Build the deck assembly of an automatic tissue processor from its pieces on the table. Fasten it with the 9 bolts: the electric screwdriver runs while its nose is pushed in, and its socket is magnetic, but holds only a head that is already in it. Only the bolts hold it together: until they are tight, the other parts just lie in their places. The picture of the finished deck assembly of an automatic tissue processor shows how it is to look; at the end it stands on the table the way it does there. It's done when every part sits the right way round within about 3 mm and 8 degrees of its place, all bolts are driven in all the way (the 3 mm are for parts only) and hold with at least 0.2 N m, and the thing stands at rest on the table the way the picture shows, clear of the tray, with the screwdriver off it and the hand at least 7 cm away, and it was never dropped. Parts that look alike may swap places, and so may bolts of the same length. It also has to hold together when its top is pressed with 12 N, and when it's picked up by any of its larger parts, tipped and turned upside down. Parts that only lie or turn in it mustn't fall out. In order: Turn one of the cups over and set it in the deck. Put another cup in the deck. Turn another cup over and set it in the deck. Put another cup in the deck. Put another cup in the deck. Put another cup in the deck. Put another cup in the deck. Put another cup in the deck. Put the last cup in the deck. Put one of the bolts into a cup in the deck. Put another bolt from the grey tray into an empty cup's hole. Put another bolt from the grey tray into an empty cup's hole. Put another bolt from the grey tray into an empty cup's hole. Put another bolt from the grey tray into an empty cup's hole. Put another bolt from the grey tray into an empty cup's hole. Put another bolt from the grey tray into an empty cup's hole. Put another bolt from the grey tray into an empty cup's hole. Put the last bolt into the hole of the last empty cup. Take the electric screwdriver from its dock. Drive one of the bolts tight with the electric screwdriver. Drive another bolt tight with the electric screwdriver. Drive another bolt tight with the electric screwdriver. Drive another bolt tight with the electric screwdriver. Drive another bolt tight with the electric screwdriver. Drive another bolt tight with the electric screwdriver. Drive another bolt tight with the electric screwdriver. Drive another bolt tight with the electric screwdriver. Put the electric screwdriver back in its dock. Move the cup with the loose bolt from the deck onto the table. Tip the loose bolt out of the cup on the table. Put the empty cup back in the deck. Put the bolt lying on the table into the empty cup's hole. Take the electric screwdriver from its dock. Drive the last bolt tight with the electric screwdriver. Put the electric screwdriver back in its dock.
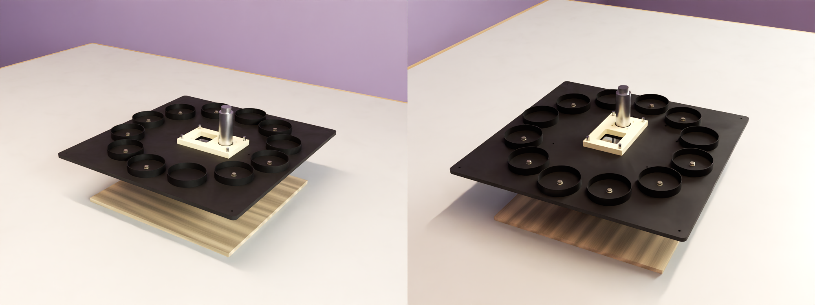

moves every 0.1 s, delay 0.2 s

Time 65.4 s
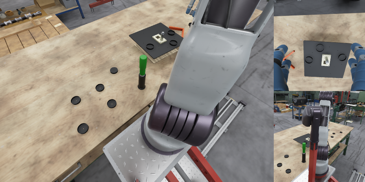C558 R577564408500600500422500437126t518426647i518574647m482574647r482426647e543474324 E460558

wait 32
R497502499499500499500t500501501i500498501m500498501r500502501
R489506498498499498500t500505502i500492503m500492503r500508503
R479512496495497496500t500511504i500483505m500483505r500517505
R469518493493496494500t500519504i500472505m500472505r500528505
R462522491491495492500t500516503i500476504m500476504r500524504
R460524490490495491500t500518502i500472501m500472501r500528501
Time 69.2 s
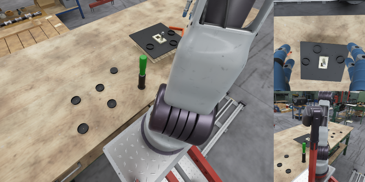C558 R571568407504600495424500435113t518434650i518563650m482563650r482437650e541474325 E460558

R460525491490494491500t500509499i500487499m500487499r500513499
R459525491491494491500t500512498i500484497m500484497r500516497
R459525491491495490500t500490495i500514495m500514495r500487495
R459526491491495490500t500503496i500509495m500509495r500491495
R458526491491495491500t500507497i500505496m500505496r500494496
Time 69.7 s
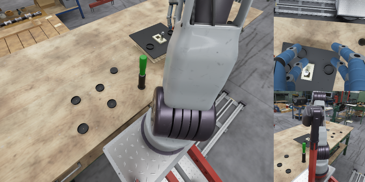C558 R550581401522595480431500428060t518456650i518532651m482532651r482468651e530476331 E460558

R457526490491494491500t500508499i500501498m500501498r500499498
R457526490492494490500t500496499i500508499m500508499r500492499
R457526490492495490500t500488500i500513500m500513500r500488500
R457526490492495490500t500499500i500501500m500501500r500498500
R457528491492495489500t500501500i500500499m500500499r500499500
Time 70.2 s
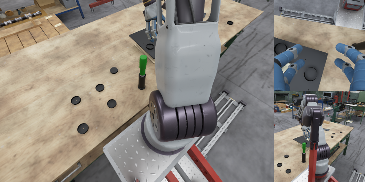C558 R528594396541585468439500421073t518455647i518544647m482544647r482456647e515483341 E460558

R457529490493495489500t500498500i500502500m500502500r500498500
R457528490493494489500i500505500m500505500r500495500
R457526489493494489500t500498500i500502500m500502500r500498500
R457527489493495489500
R457528489493495489500t500504500i500497500m500497500r500503500
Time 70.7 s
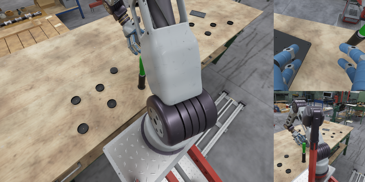C558 R505608391561570462447500415085t518449647i518550647m482550647r482450647e495497351 E460558

R457529490494495489500i500497500m500497500
R457528490494495489500t500509499i500488500m500488500r500511500
R458528490494495489500t500516498i500477498m500477498r500523498
R459528489494494488500t500516498i500478497m500478497r500522497
R460527489495494488500t500499500i500503500m500503500r500498500
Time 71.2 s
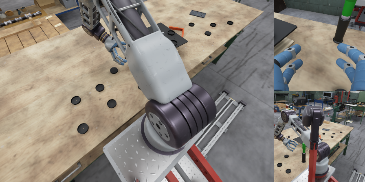C558 R482623386577551462455500410070t518457647i518543647m482543647r482456647e472519356 E460558

R463525490496495489500t500494501i500510501m500510501r500491501
R471520492497497492500
R481513495498498495500
R492506498499499498500
Rr500499500
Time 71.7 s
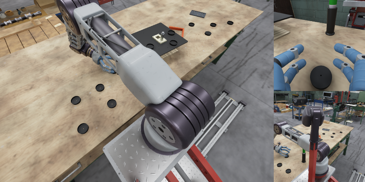C558 R464635381588533465463500407062t518460646i518539646m482539646r482461646e454545354 E460558

hold
R500500500
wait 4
R499502501
R498504502
R497504502
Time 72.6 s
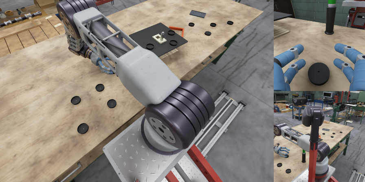C558 R463635381588531466464500407063t518460646i518540646m482540646r482460646e452549353 E460558

R497504502
R497504501
R498504501
R498504501
R499505501
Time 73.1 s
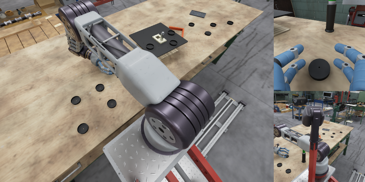C558 R461638382588531466464500407063t518460646i518540646m482540646r482460646e452552353 E460558

R499506501
R500505501
R500504500
R500504500
hold
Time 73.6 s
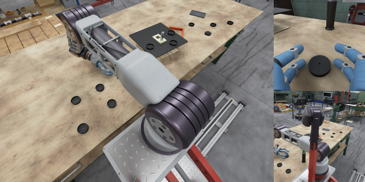C558 R461640382588531466464500407063t518460646i518540646m482540646r482460646e452555354 E460558

R500502500
hold
R500502500
hold
R500502500
